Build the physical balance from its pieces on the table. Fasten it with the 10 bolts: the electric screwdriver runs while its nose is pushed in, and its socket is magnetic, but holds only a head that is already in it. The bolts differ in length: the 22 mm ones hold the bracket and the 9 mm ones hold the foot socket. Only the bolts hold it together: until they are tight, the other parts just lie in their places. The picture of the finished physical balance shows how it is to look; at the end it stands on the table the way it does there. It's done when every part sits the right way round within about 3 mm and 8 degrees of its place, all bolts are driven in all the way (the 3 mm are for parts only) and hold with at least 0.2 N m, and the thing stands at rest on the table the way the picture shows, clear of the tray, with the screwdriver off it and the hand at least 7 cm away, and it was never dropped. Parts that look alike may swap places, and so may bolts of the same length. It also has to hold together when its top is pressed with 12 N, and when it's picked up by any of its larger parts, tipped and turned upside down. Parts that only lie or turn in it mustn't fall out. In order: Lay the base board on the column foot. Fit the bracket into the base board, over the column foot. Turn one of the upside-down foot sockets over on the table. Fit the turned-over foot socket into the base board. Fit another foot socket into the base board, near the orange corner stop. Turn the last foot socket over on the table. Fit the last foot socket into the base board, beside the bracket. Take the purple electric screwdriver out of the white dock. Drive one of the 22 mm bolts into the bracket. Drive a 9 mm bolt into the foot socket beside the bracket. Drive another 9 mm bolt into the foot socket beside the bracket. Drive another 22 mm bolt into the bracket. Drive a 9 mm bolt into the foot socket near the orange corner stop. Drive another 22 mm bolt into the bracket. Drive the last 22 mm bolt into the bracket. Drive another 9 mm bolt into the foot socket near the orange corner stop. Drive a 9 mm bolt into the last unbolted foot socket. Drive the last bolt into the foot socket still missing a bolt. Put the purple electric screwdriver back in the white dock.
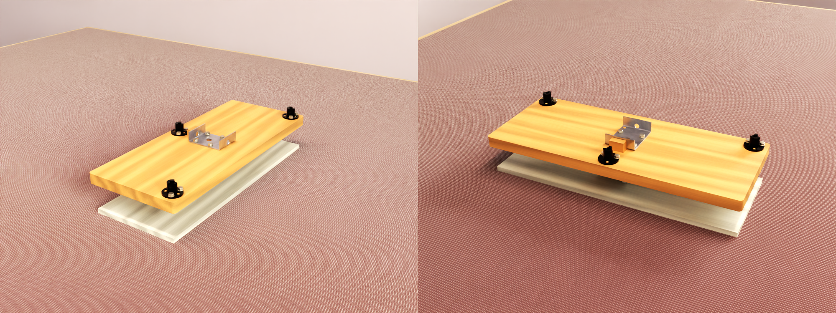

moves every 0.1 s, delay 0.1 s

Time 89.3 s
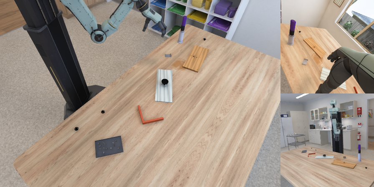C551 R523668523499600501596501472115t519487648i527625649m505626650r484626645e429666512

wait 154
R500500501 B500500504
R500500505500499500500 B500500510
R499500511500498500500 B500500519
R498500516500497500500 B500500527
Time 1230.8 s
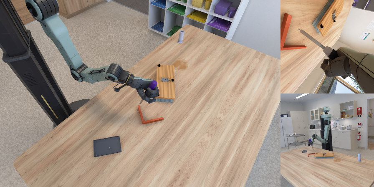C551 R522684389558530424574520564000t544576623i527549577m507548577r487545571e404697453

R522485535496490489500r499501497
R522485536496490489500
R522486536496489490500
R519489532497490491500
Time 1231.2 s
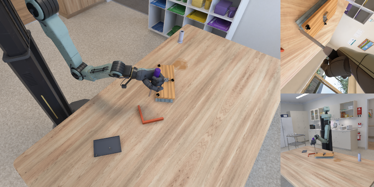C551 R533677405572514432567512573000t544576623i527549577m507548577r486545570e403698457

R515494528498491491500
R511502521498493493500
R508508515498495495500
R504512508
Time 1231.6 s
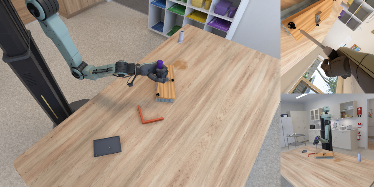C551 R539675417580502440560507580000t544576623i527549577m507548577r486545570e402699459

R501514503
R499510500
hold
hold
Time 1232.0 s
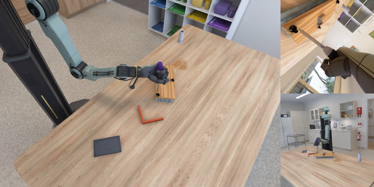C551 R540680418581500441559507581000t544576623i527549577m507548577r486545570e400699459

hold
hold
Rr501502498
hold
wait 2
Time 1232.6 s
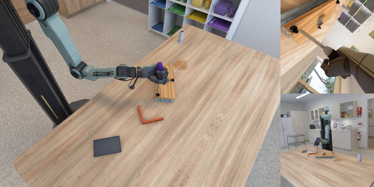C551 R540680418581501441559507581000t544576623i527549577m507548577r487545571e400699459

hold
hold
Rr499501497
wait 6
Rm501508496
hold
hold
Rr500502498
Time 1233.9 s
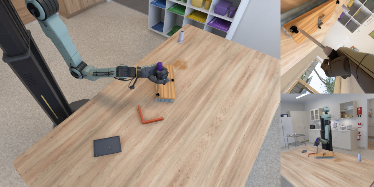C551 R540680418581501441559507581000t544576623i527549577m508548577r486545571e400699459

Ri500507492
Rm499508496
hold
hold
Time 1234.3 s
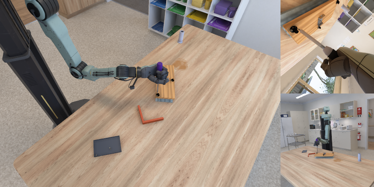C551 R540680418581501441559507581000t544576623i527549577m507548577r487545571e400699459

Rm500508495
hold
hold
Ri501507493
hold
Rr500501497
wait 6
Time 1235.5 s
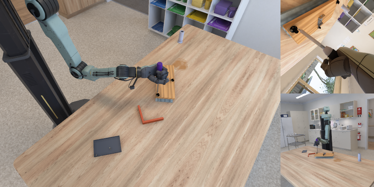C551 R540680418581501441559507581000t544576623i527549577m507548577r487545571e400699459

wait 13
Rm500509496
hold
hold
hold
hold
Rr500502497
hold
hold
hold
hold
Rm500508495
hold
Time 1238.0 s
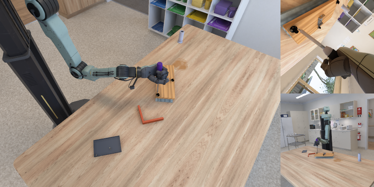C551 R540680418581501441559507581000t544576623i527549577m507548577r487545571e400699459

hold
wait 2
Ri500508493
hold
Rr500502498
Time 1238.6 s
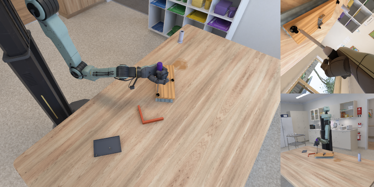C551 R540680418581501441559507581000t544576623i527549577m507548577r487545571e400699459

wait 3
Ri501507493
hold
hold
Rr500501497
hold
hold
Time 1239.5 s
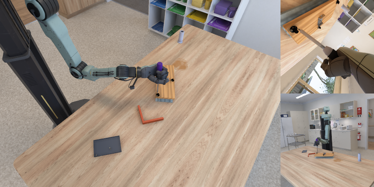C551 R540680418581501441559507581000t544576623i527549577m507548577r487545571e400699459

hold
hold
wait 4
R500500500
R499503499m499508496
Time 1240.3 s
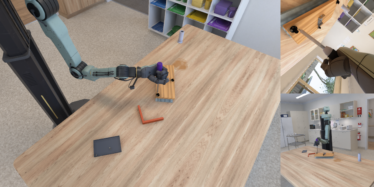C551 R540680418581501441559507581000t544576623i527549577m507548577r487545571e400699459

R499504499
hold
R500500500501500501500i501507493
hold
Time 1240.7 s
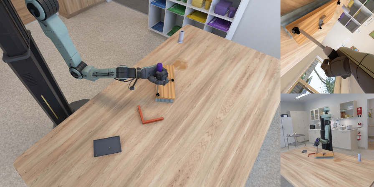C551 R540681418581501441559507581000t544576623i527549577m506548577r487545571e400699459

hold
hold
Rm500508496
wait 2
R499499499
Rm500508495
Rr499502497
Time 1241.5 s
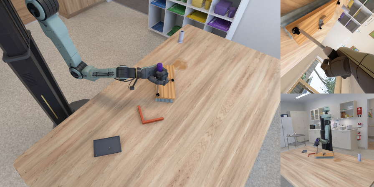C551 R540681417581501441559507581000t544576623i527549577m507548577r487545571e400699459

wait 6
Rr500502497
Rm501508496
hold
hold
R500500501r500501497
R500503501
R499506500e500506500
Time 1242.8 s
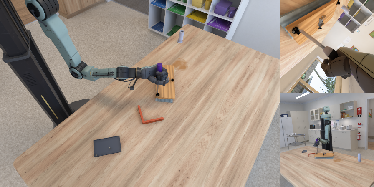C551 R540682418581501441559507581000t544576623i527549577m508548577r487545570e400699459

Rm499508495
R500500500
hold
Rr500502498
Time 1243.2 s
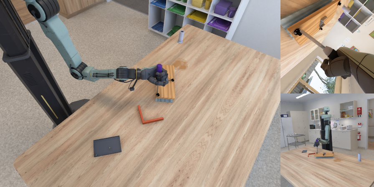C551 R540683418581501441558507581000t544576623i527549577m507548577r487545571e400700459

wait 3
R499499501
R498500501500500500500
R499501501
R499502501500500500500
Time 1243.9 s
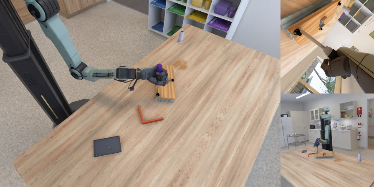C551 R539683418581500441559507581000t544576623i527549577m507548577r487545571e399701460

hold
hold
Rm500508496
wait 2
R501501498
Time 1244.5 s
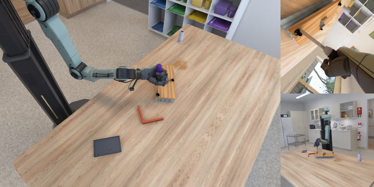C551 R539683418581500441559507581000t544576623i527549578m507548577r487545571e399701460

R501500497
R501500499
R500499503
R499499502
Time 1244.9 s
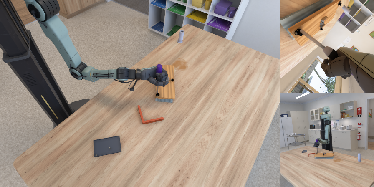C551 R540683417581501441559507581000t544576623i527549577m507548577r487545571e400701460

R497500498i500507493
R499500498
R503500500
hold
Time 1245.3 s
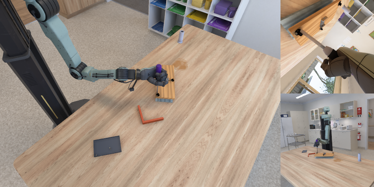C551 R539683417581500441559507581000t544576623i527549578m507548577r487545571e400700460

R500500500r500502497
R499500500
R499500500m500508495
hold
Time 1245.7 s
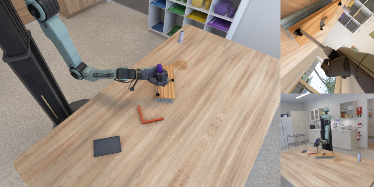C551 R539683417581500441559507581000t544576623i527549578m507548577r487545571e400701460

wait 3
R500501500i501507493
R500503500499500500500
hold
R500503500499500499500
R500504500r500501497
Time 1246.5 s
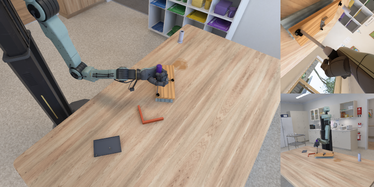C551 R539683417581500441559507581000t544576623i527549577m507548577r487545571e399701460

hold
hold
hold
hold
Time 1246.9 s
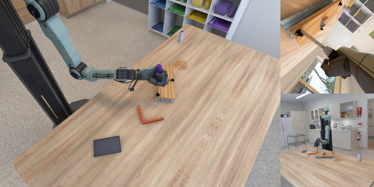C551 R539684417581500441559507581000t544576623i527549577m507548577r487545571e399701460

hold
hold
hold
hold
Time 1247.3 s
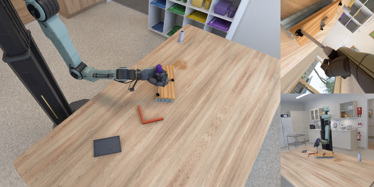C551 R539684417581500441559507581000t544576623i527549577m507548577r487545571e399701460

hold
hold
hold
R501503500
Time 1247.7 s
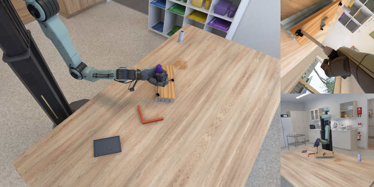C551 R539684417581500441559507581000t544576623i527549577m507548577r487545571e399701460

hold
hold
R500503501r500502497
hold
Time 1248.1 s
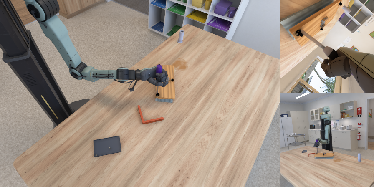C551 R539684417581500441559507581000t544576623i527549577m507548577r487545571e399701460

hold
hold
R500503500
hold
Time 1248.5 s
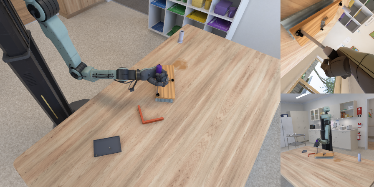C551 R539684417581500441559507581000t544576623i527549577m507548577r487545571e399701460

R501503500
R501503501
R500503501
R500503501498499499500
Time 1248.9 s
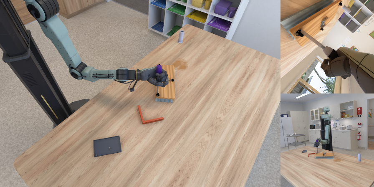C551 R539684417581500441559507581000t544576623i527549577m507548577r487545571e399701460

hold
R500503500
hold
R500504500
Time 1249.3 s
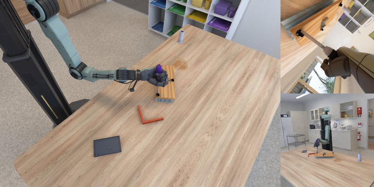C551 R539684418581500442558507581000t544576623i527549577m507548577r487545571e399701460

hold
hold
hold
R501504499
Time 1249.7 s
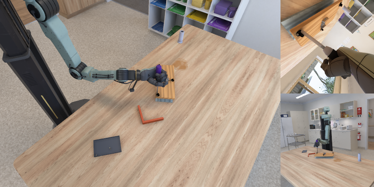C551 R539684418581500442558507581000t544576623i527549577m507548577r487545571e399701460

hold
hold
hold
Ri501507492
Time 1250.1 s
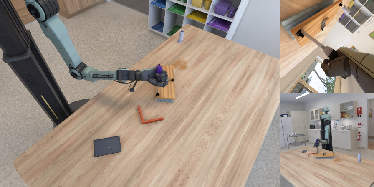C551 R539685417581500442558507581000t544576623i527549578m507549578r487545571e399701460

hold
hold
hold
hold
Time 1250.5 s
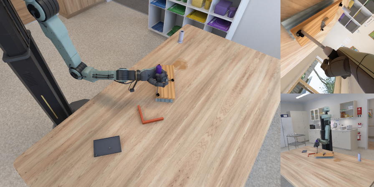C551 R539685417581500442558507581000t544576623i527549577m507548577r487545571e399701460

hold
hold
hold
hold
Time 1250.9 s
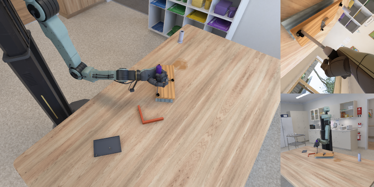C551 R539685417581500442558507581000t544576623i527549577m507548577r487545571e399701460

hold
hold
hold
hold
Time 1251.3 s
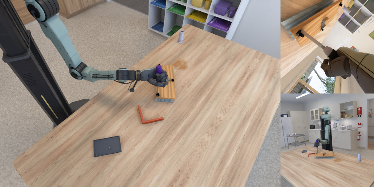C551 R539685417581500442558507581000t544576623i527549577m507548577r487545571e399701460

hold
hold
hold
hold
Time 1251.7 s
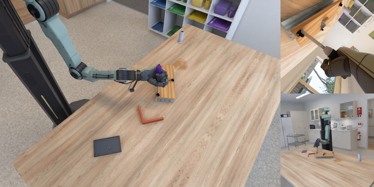C551 R539685417581500442558507581000t544576623i527549577m507548577r487545571e399701460

Rr499502498
hold
hold
Rm501508496
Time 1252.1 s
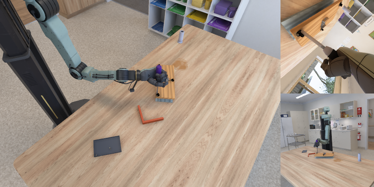C551 R539685417581500441558507581000t544576623i527549577m507548577r486545571e399701460

hold
Rr500502497
hold
hold
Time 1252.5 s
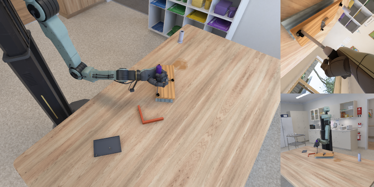C551 R539685417581500441558507581000t544576623i527549577m508548577r486545571e399701460

Rm500508496r500502497
hold
hold
hold
